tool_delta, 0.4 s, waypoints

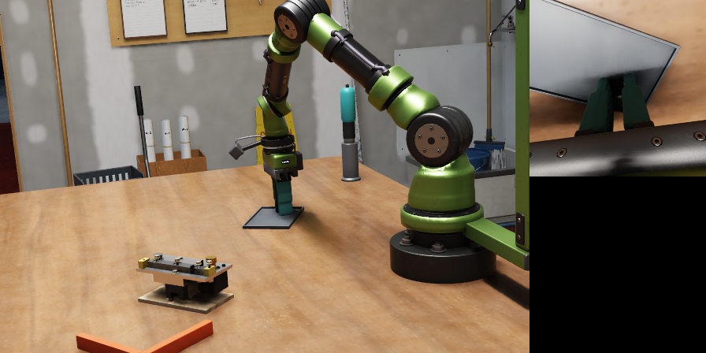R 11 439 1666, 3 100 1, -25 0 97, 16. Camera 455, -1 22 98, 100 7 0

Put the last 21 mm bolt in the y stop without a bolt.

R500500499500500500484
